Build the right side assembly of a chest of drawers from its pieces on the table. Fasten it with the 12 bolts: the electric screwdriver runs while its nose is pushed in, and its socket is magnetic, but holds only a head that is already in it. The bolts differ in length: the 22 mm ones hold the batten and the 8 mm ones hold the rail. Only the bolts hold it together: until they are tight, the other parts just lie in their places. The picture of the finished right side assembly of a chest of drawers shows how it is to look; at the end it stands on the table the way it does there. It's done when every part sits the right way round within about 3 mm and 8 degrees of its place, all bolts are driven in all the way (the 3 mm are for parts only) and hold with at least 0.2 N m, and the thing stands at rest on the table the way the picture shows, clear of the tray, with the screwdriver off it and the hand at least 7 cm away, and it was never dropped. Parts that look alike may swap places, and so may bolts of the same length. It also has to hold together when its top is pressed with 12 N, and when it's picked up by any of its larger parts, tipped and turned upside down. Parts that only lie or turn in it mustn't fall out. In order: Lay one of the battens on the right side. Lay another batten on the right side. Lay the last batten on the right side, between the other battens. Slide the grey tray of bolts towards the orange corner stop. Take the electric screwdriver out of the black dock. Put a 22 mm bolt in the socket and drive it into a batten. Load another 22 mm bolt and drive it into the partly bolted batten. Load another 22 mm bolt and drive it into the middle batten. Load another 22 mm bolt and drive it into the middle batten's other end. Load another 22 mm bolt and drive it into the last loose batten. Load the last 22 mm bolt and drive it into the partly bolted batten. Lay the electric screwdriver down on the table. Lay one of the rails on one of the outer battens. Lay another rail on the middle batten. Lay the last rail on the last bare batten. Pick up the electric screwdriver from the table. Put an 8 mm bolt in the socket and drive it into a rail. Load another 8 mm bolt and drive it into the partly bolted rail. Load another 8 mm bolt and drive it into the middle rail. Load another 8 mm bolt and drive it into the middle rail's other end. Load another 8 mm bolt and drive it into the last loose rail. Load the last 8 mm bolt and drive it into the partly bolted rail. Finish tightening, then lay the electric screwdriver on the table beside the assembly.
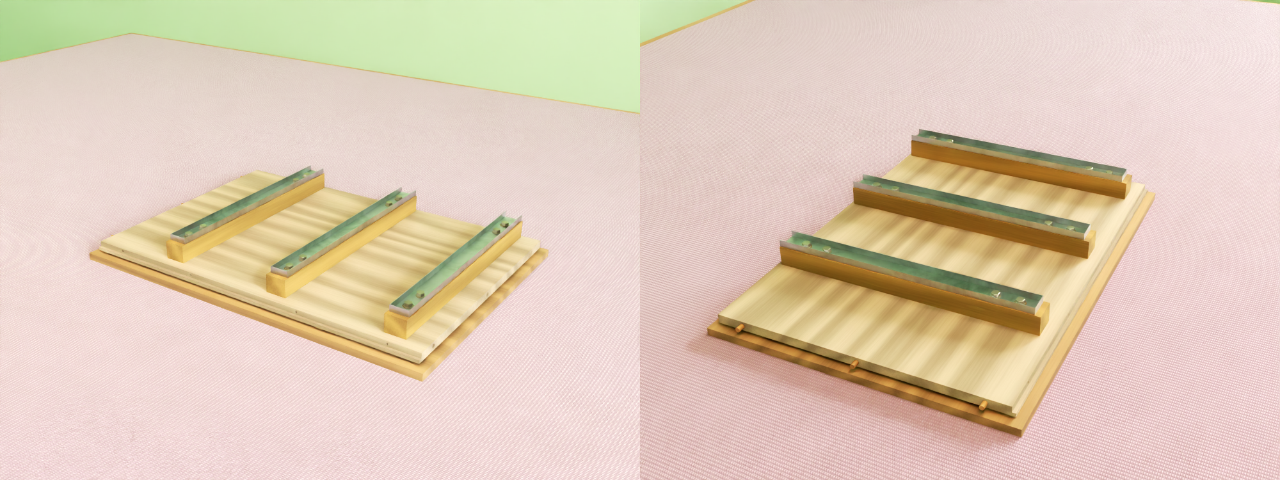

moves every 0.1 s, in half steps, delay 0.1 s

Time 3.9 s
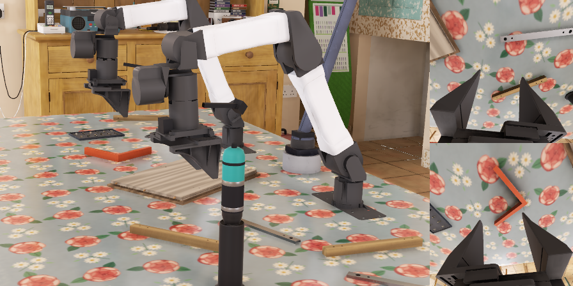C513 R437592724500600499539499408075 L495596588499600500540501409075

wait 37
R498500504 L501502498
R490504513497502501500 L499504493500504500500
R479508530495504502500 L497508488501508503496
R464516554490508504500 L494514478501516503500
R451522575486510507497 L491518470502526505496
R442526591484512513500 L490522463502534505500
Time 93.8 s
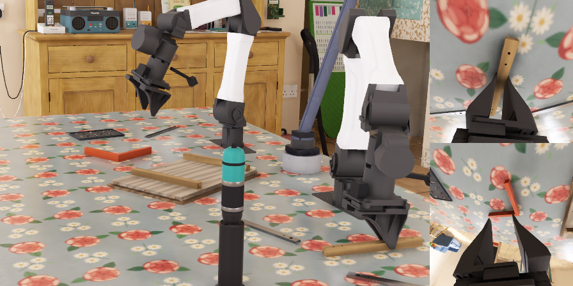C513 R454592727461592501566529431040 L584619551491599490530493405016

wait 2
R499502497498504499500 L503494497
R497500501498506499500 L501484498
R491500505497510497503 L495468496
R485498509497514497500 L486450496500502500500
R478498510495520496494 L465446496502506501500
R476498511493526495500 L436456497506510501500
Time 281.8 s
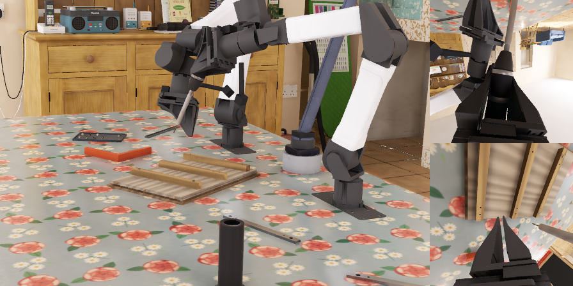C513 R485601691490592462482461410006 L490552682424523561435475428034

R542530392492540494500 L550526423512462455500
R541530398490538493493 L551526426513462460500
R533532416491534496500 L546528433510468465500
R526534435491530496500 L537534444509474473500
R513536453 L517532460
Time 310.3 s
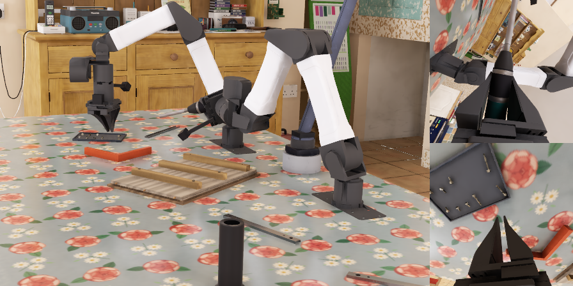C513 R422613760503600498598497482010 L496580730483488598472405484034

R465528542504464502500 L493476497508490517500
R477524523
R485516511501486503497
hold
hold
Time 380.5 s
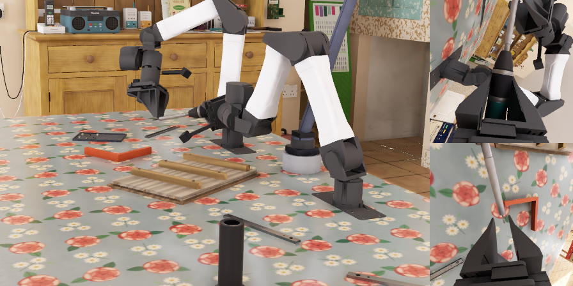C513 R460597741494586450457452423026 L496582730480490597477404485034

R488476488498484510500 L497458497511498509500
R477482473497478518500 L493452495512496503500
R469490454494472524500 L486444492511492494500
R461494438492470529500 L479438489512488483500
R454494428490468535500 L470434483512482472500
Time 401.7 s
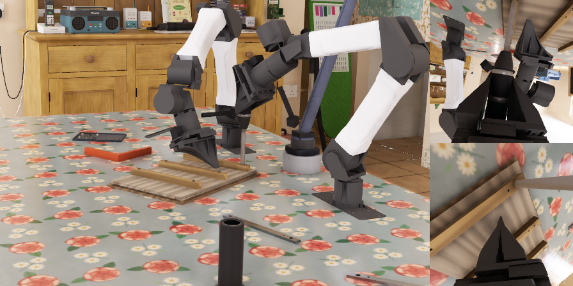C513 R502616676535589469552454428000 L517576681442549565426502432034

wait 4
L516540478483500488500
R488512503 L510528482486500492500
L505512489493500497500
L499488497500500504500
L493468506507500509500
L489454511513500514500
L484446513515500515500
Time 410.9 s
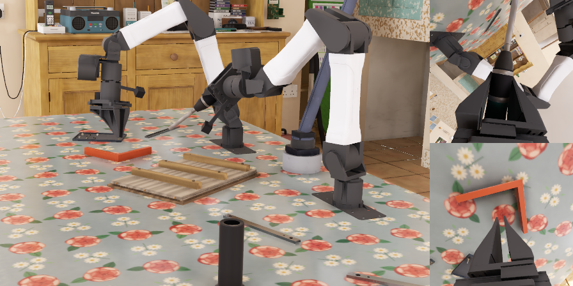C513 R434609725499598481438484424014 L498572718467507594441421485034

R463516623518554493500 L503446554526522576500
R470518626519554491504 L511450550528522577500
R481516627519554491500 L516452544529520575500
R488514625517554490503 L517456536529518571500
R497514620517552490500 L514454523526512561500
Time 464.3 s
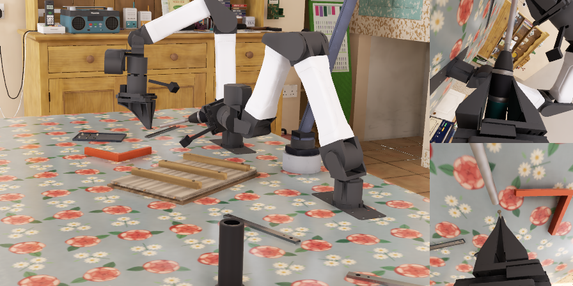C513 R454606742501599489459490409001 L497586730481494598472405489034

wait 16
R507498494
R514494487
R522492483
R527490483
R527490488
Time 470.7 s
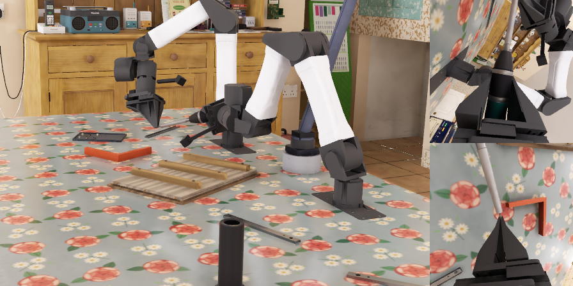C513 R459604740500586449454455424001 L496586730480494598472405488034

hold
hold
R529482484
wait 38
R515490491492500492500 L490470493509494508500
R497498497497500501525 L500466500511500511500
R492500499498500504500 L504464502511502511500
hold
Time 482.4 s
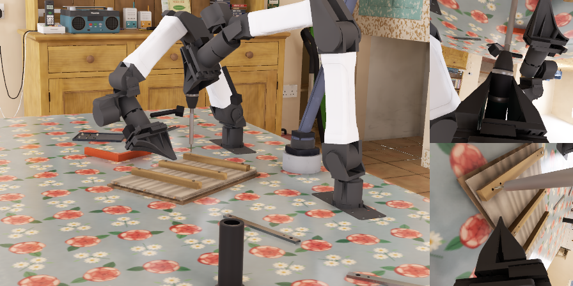C513 R475614691554569452543428445000 L484567705440549563427499432034

hold
hold
hold
hold
hold
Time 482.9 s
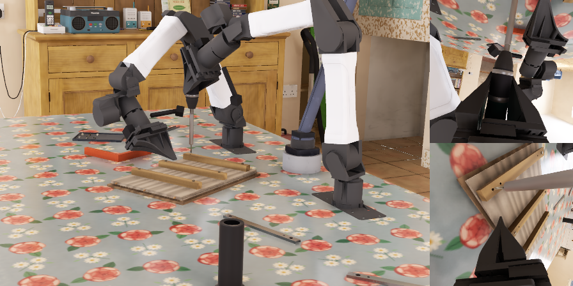C513 R475614691554569452543428445000 L484567705440548564427499432034

hold
hold
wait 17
L489468511
L487472510
L487474510
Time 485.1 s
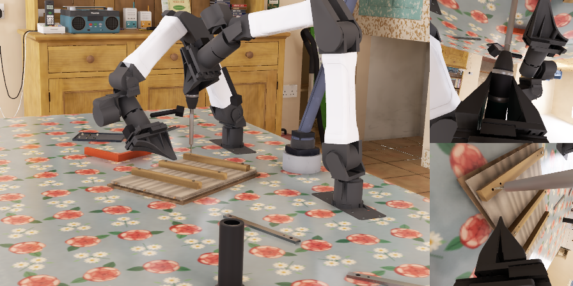C513 R475614691554569452543428445000 L484567705440548564427499432034

L489474511
L490472513
hold
L489472515
L488474512
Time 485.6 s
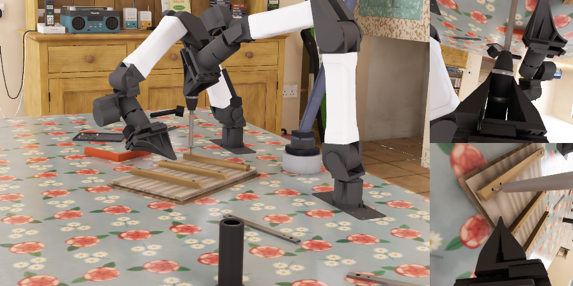C513 R475614691554569452543428445000 L484568705440548564427499432034

L488474512
hold
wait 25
L488472512
L486474513
hold
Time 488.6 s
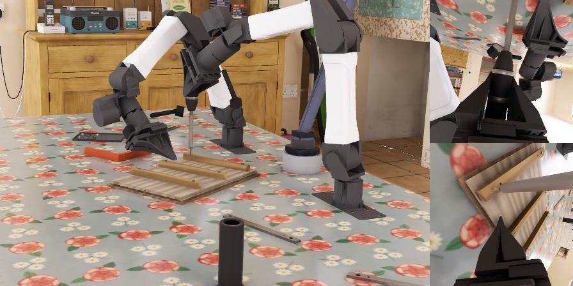C513 R475614691554569452543428445000 L484569705440548564427499432034

L487476514
hold
hold
hold
L487474514
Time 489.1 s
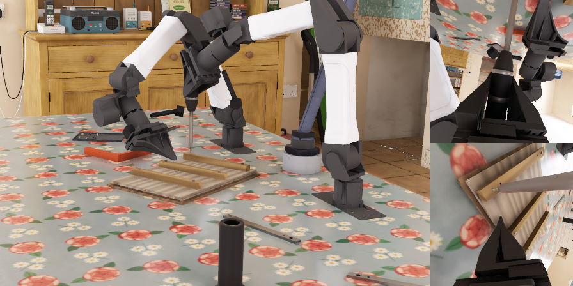C513 R475614691554569452543428445000 L484569705440548564427499432034

hold
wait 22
R501500494 L486478512
L486482512
R501502494 L486484512
R500504496 L486486513
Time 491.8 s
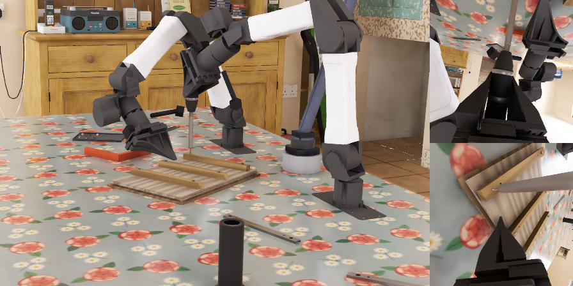C513 R475615691554569452543428445000 L484570705440548564427499432034

R496510498499502502500 L487486514
R493514501500500504500 L488492512509502510500
R490516502503498508500 L492504508505502504500
R487520505504498510500 L499516502498500499500
R487520505 L504530495492500492500
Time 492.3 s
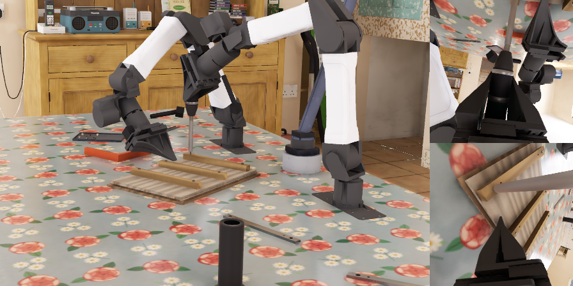C513 R475615690553569451542428445000 L484573705440547564427500432034

L511544489488500488500
L516552483485500485500
L522556479483500484500
L522556479
L522556479
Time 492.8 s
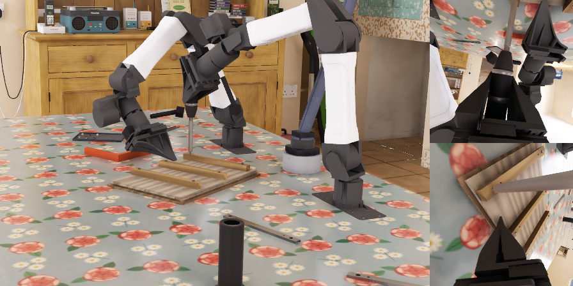C513 R475615691553569451543428445000 L484574705441549564427500432034

hold
hold
L520554478
hold
hold
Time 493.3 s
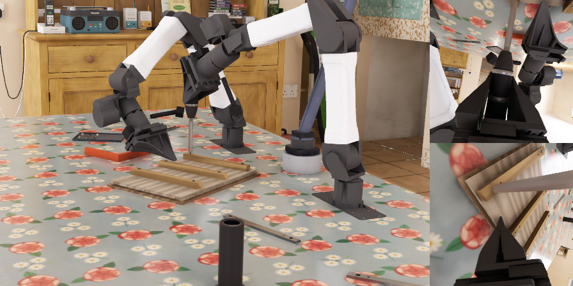C513 R475615691553569451543428445000 L484575705441548564427500432034

L518554477
L521554476
hold
hold
L520554478
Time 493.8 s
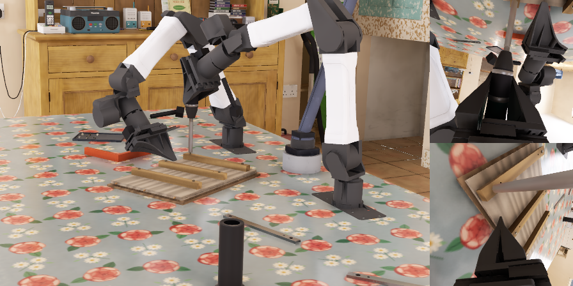C513 R475615690553569451543428445000 L484575705440548564427500432034

hold
L521554476
hold
L522552474
L521554476
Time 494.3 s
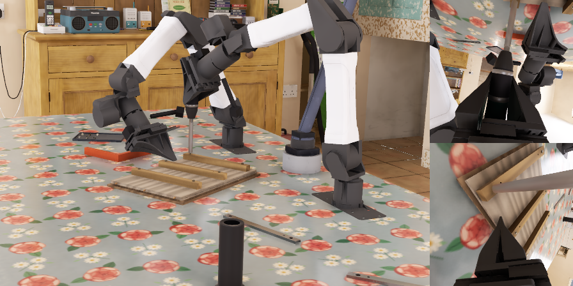C513 R475615690553569451543428445000 L484575705440548564427500432034

L523556477
hold
L522554474
hold
hold
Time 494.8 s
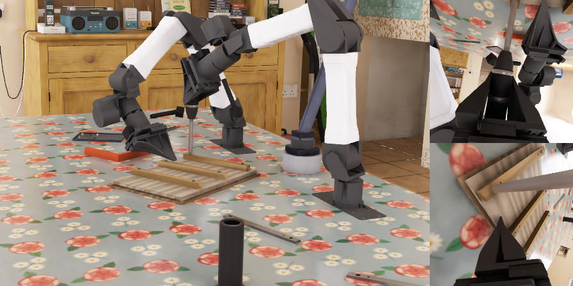C513 R475615690553569451543428445000 L485575705440548564427500432034

L521554476
L520556478
hold
L519556480
L520556478
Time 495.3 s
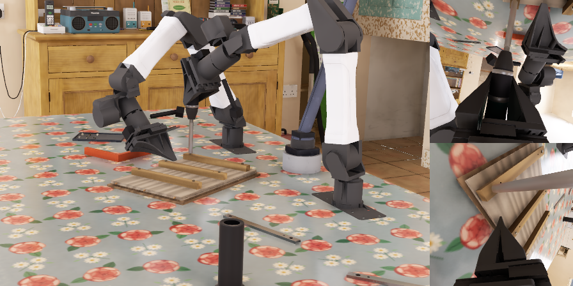C513 R475615690553569451543428445000 L484575705440548564427500432034

L520556478
hold
R489518506504496510500 L518556479
L520556478
L520556478
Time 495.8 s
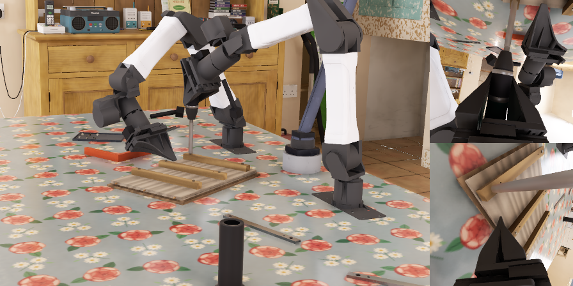C513 R475615690553569451543428445000 L484576705440548564427500432034

L520556478
hold
L518556479
hold
hold
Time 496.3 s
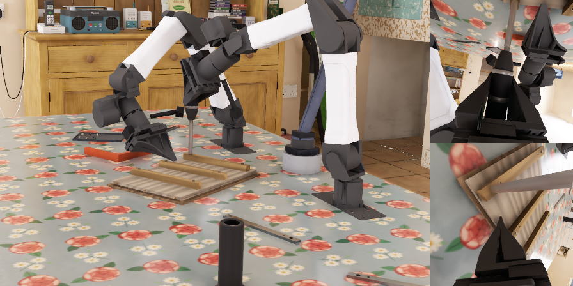C513 R475615690553569451543428445000 L484576705440548564427500432034

hold
hold
hold
hold
hold
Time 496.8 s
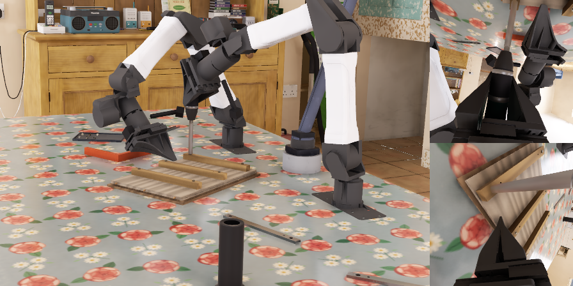C513 R475615690553569451543428445000 L484576705440548564427500432034

hold
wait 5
L519550480
L516538483486502487500
L511520489492502494500
L502494496499502502500
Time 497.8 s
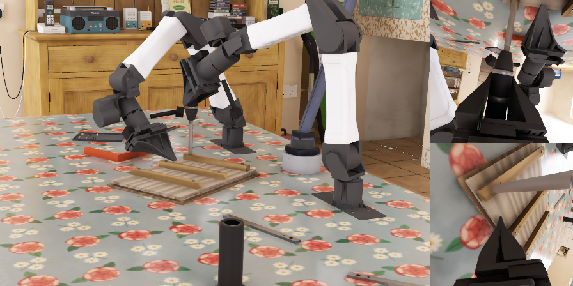C513 R475615690553569451543428445000 L484576705440548564427500431034

L494468504507502509500
L490452509511502515500
L486440513514502517500
L486436513514502517500
L487434514
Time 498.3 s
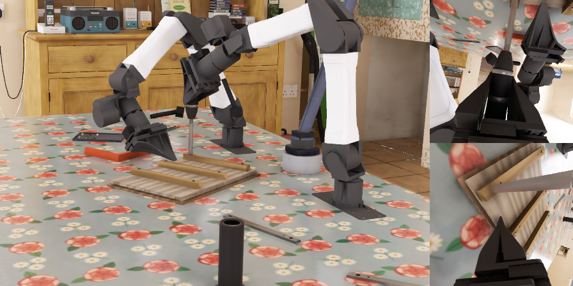C513 R475615690553569451543428445000 L484574705439546564427500431034

L492436509510502513500
L495446507507502509500
L498462504504502506500
hold
L499478502
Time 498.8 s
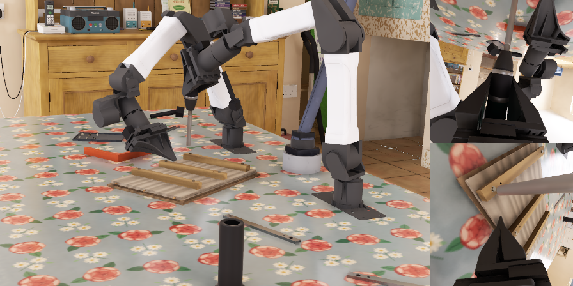C513 R475615690553569451543428445000 L484568705438544565427500431034

L497476503504502506500
hold
hold
hold
hold
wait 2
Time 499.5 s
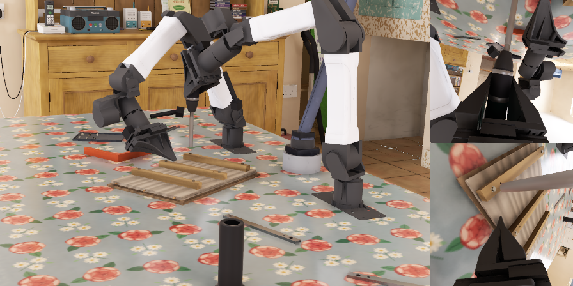C513 R475615690553569451543428445000 L484569704439546565427500431034

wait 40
R490514504503498508500
R496504498501500503500
R500494496498500499500 L492470508
R497482497498502499500 L491464505
R493470501499502502500 L491456496502504505500
R486458518499500506500 L489450474495506502500
R479452539501498509500 L492452447485510494500
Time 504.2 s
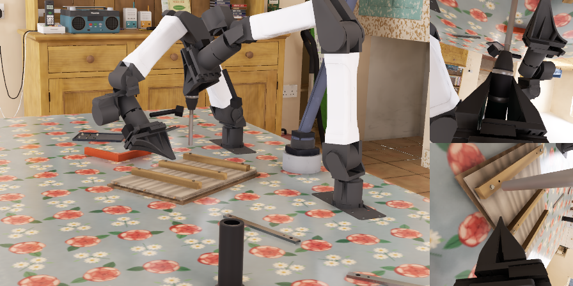C513 R474613690552569450543428445000 L484567704439546565427500431034

R468458569500496515500 L506468415474512485500
R463468597500494520500 L522494392463512475500
R460476620501492524500 L538528375454508470500
R464482635502488527500 L551556365449502465500
R470488646502484527500 L559576362448498465500
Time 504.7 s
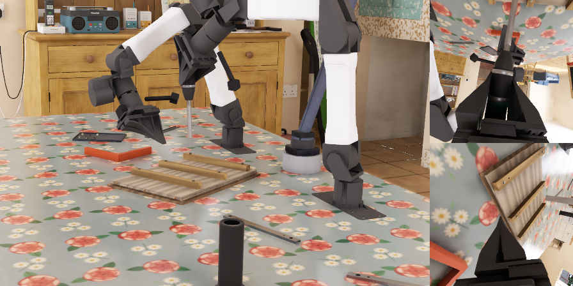C513 R466606703544573447549432445000 L482561687444560557426496432034

R477494651503482528500 L564578364448494465500
R483502653506480527500 L567574368446492468500
R488510651510478528500 L569566369446492468500
R490518652512476527500 L572556366448494469500
R494522652513476525500 L577548365448496469500
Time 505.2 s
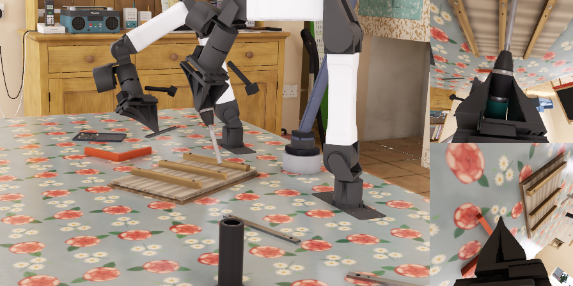C513 R461605729533580450560442446000 L493576664458585533429492430034

R501522655516474524500 L584542364447498467500
R511518653517472522500 L589538366448500465500
R521514650518470519500 L589542368448502463500
R527514646517470516514 L587550372447504462500
R527516642518470519507 L582562374447506460500
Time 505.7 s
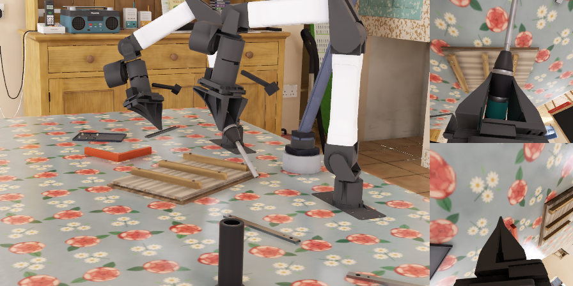C513 R462609756525588460571455446000 L507585642477597506429487431034

R520518637517472520506 L578570377449506461500
R504518628518472525500 L581570382452508460500
R486520620520474530510 L584564390454510459500
R474520617521476533500 L586558395454514459500
R470518617523478534509 L588552400457516458500
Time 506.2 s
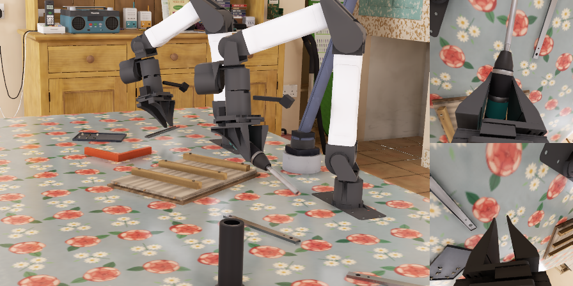C513 R466611778518594470581469450020 L523599622504598480425490435034

R471516618525480532500 L584548405462516458500
R476514618528480531507 L579546412464516461500
R480508613529482528500 L563548429470514468500
R483508606527482523503 L546550448477514477500
R487514588525484517500 L525552467
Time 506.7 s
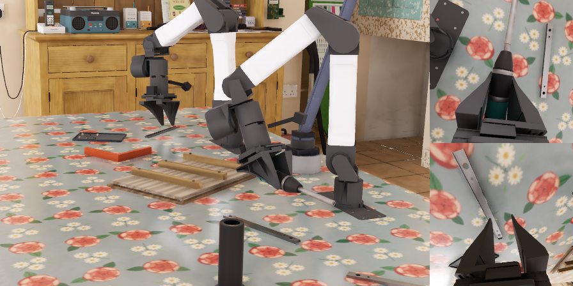C513 R464614798504599484587489453039 L540610608527588461420499441034

R489522567519486512500 L509550480
R492528544 L499542487
R490528528 L494532489
R491522516 L494518489
R493516510
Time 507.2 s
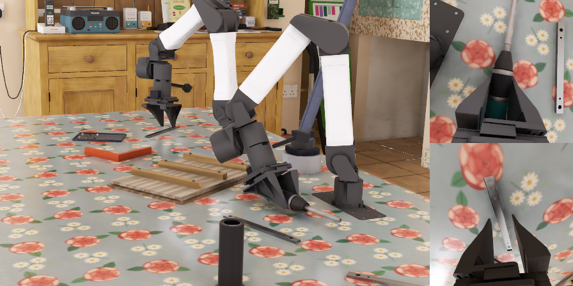C513 R463618807499600492590498457039 L543620606529586458418499442034

hold
hold
hold
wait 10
R502502505
R504506506
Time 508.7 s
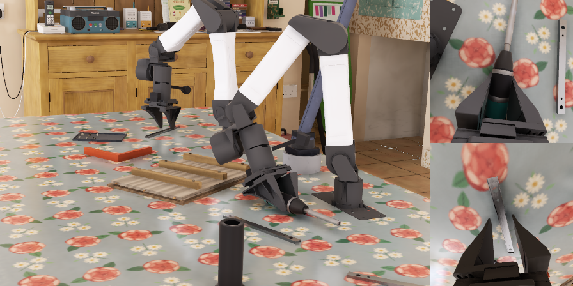C513 R462619808497600493590499457039 L542621606528586458418499442034

R506508507
R505512504
R503512503
R500510504
hold
